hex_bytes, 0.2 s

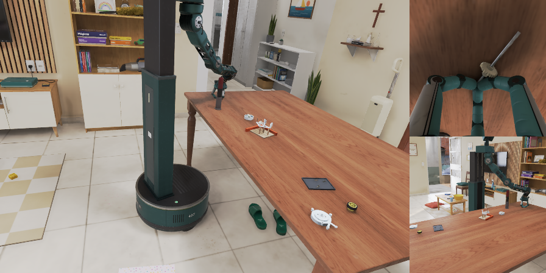R 163 630 1969, 0 100 0, 99 0 -10, 3, tips 0 -11 135, 8 4 134, -8 5 134. Base. Camera 627, 3 44 90, 100 -8 0

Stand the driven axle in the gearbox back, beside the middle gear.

80981277C7F58107F1FFF800800800800800800800800800800800800
